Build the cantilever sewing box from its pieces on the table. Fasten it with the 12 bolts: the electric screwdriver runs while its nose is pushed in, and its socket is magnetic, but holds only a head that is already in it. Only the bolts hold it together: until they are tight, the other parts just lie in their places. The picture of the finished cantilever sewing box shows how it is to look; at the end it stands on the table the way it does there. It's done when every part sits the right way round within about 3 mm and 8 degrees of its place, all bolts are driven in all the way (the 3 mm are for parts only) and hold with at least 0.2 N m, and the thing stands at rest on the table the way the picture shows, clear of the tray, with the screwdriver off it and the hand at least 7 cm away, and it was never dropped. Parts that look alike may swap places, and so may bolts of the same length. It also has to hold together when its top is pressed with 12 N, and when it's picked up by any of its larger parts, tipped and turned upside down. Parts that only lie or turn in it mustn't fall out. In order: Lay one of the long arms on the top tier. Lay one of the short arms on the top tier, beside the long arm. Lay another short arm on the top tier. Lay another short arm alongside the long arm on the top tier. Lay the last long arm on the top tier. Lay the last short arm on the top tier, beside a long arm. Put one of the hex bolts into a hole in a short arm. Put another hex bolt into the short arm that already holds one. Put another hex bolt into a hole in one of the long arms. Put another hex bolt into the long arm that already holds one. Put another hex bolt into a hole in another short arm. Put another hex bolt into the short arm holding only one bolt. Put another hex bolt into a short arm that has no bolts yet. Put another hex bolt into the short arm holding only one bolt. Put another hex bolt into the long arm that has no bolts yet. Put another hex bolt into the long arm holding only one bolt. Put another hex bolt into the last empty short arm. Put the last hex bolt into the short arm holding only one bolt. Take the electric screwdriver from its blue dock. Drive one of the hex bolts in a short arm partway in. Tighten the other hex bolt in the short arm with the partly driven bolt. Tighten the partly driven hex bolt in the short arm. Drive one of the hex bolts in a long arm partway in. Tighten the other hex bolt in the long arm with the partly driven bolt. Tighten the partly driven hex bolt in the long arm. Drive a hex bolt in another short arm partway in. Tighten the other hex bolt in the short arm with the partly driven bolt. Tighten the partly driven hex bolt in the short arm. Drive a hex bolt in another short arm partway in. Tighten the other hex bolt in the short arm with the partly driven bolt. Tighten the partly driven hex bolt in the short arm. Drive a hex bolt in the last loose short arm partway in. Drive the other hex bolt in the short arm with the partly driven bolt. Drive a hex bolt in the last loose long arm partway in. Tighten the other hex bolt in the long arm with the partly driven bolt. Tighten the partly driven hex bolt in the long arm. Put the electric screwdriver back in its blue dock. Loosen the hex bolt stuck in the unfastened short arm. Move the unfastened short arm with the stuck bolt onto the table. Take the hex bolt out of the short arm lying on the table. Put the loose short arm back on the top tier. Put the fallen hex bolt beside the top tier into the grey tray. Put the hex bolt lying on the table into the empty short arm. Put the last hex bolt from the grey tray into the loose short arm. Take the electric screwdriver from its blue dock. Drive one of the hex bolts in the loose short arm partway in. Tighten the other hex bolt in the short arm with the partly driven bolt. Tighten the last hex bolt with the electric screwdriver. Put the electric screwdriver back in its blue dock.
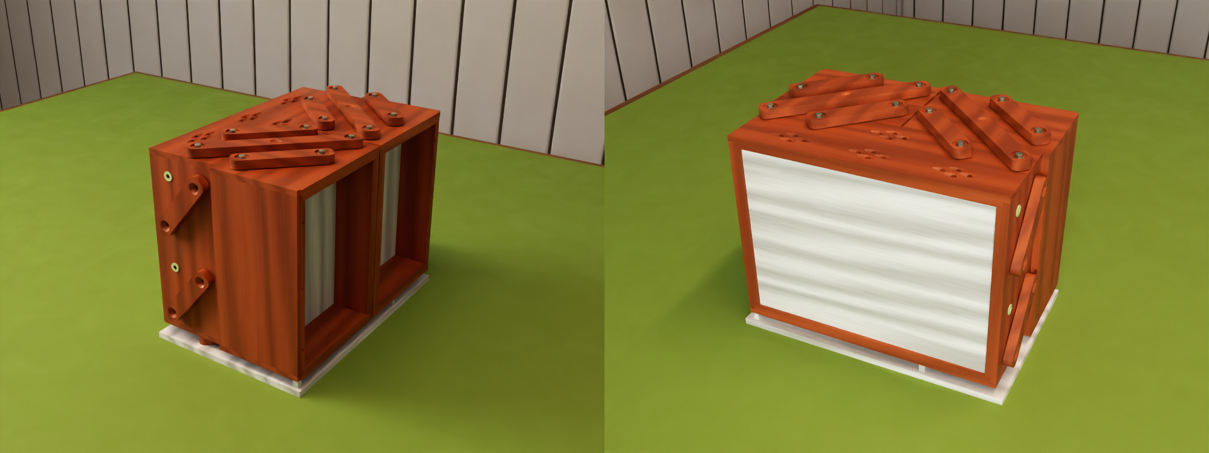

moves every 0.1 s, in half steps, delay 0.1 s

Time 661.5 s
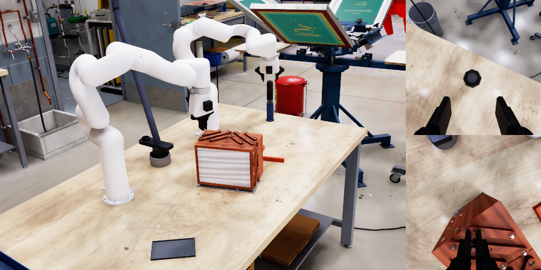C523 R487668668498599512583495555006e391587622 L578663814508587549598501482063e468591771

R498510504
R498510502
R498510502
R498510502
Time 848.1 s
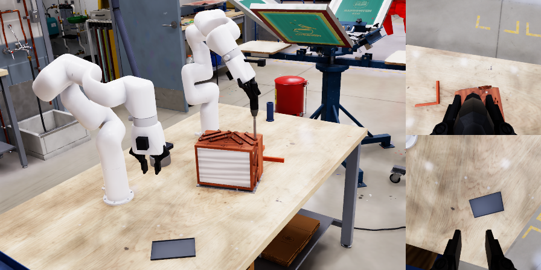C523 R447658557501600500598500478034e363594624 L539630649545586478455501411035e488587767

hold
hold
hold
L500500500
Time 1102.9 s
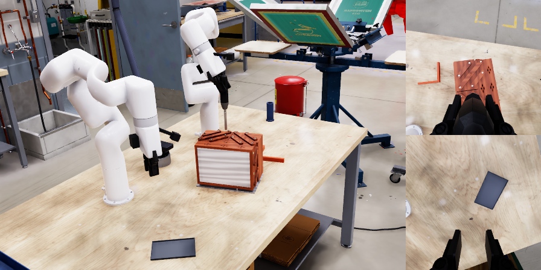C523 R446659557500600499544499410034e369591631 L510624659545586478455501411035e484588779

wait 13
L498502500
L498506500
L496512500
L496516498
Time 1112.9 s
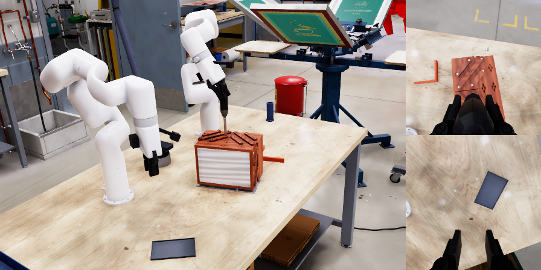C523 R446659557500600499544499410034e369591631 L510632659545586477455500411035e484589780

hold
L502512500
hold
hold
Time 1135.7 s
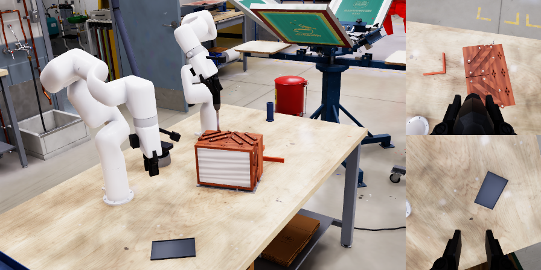C523 R446659557500600499544499410034e369591631 L503630674545586477454501411035e482593794

hold
L500504500
hold
L500502500
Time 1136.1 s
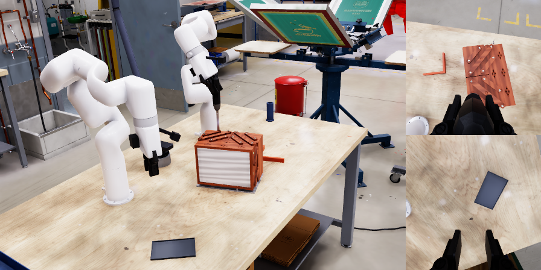C523 R446659557500600499544499410034e369591631 L503630674545586477454501411035e482593794

hold
hold
hold
L500502500
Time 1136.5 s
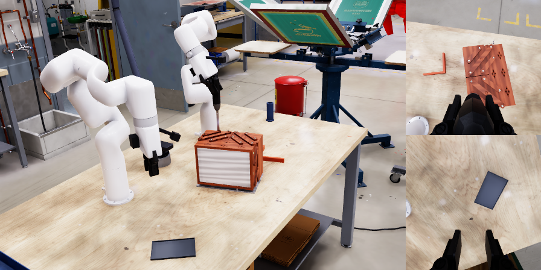C523 R446659557500600499544499410034e369591631 L503630675545586477454501411035e482593794

hold
hold
hold
hold
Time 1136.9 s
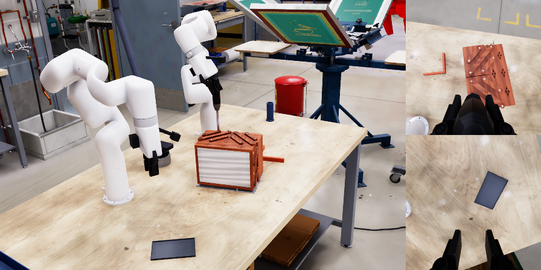C523 R446659557500600499544499410034e369591631 L503630675545586477454501411035e482593794

hold
Le524496498
hold
hold
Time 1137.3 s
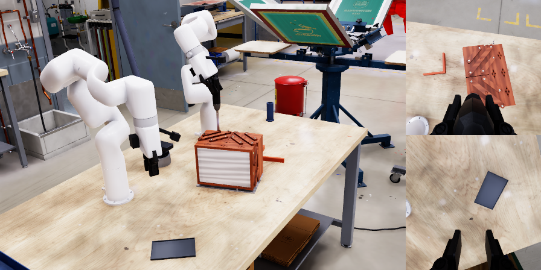C523 R446659557500600499544499410034e369591631 L502630675545586477454501411035e483593794

hold
L500500500
hold
hold
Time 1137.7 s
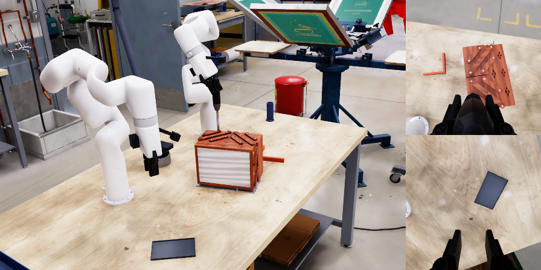C523 R446659557500600499544499410034e369591631 L503630675545586477454501411035e485593794

hold
hold
hold
hold
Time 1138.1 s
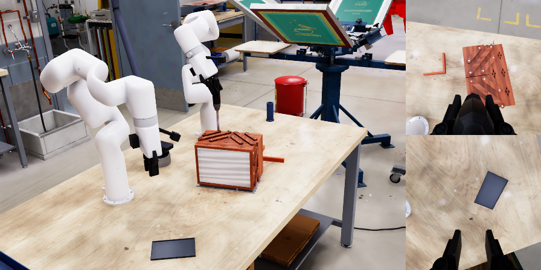C523 R446659557500600499544499410034e369591631 L503630675545586477454501411035e485593794

hold
hold
hold
hold
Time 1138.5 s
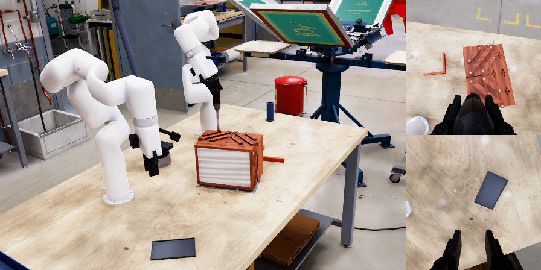C523 R446659557500600499544499410034e369591631 L503630675545586477454501411035e485593794

hold
hold
L500500500
hold
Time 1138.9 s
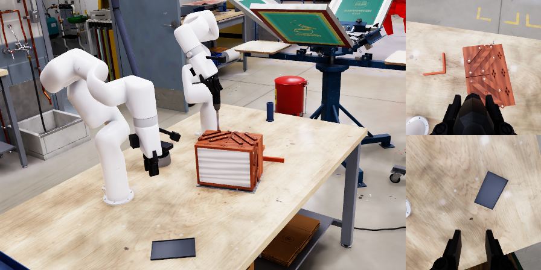C523 R446659557500600499544499410034e369591631 L503630675545586477454501411035e485593794

hold
hold
hold
hold
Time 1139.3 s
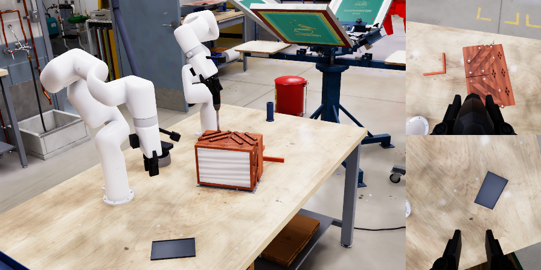C523 R446659557500600499544499410034e369591631 L503630675545586477454500411035e485593794

hold
hold
hold
hold
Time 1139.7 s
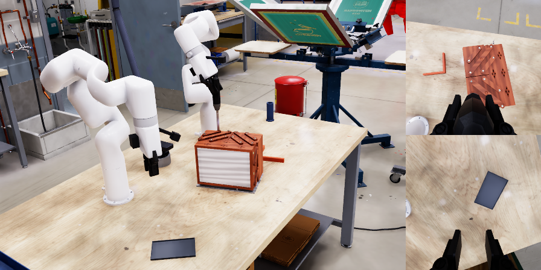C523 R446659557500600499544499410034e369591631 L503630675545586477454500411035e485593794

hold
L500502500
L500504502
L500508502
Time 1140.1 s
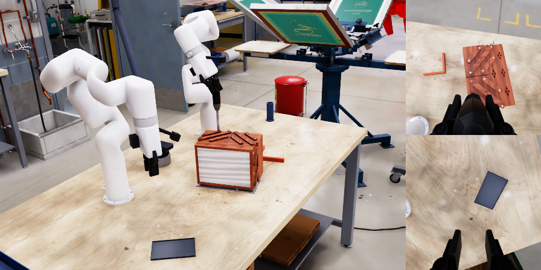C523 R446659557500600499544499410034e369591631 L503630675545586477454500411035e485593794

L500512504
L500512502
L500512502
L502514502
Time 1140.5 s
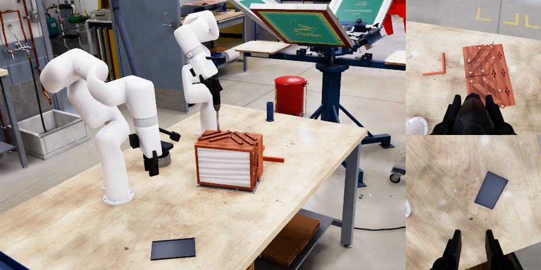C523 R446659557500600499544499410034e369591631 L503631675545586476454500411035e485593795

hold
hold
hold
L500512500
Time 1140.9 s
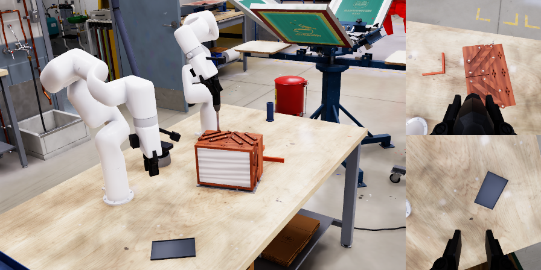C523 R446659557500600499544499410034e369591631 L503631675545586476454499411035e485593796

hold
hold
hold
hold
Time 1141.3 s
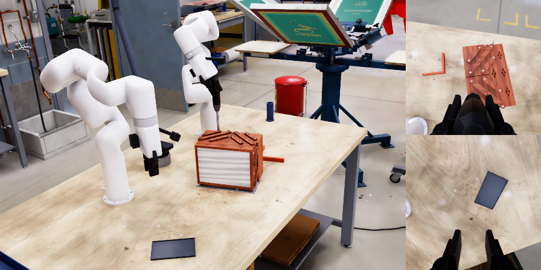C523 R446659557500600499544499410034e369591631 L502631675545586476454500411035e485593795

hold
L502508500
L502502500
L502500498
